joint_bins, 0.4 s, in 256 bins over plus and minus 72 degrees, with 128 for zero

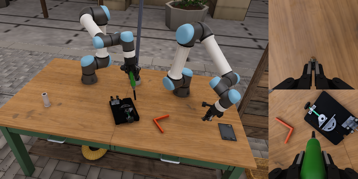R joints 39 2 97 108 85 -116, 384 37 313, 8 17 -98, -42 -89 -19, 33. L joints -46 8 120 106 83 31, 435 568 81, -18 -36 -91, -97 23 10, 4. Camera 1505 226 1048, -79 -12 -60, -18 98 3

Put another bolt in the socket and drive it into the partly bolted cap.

139 144 116 144 127 140 70 137 134 121 108 117 123 12
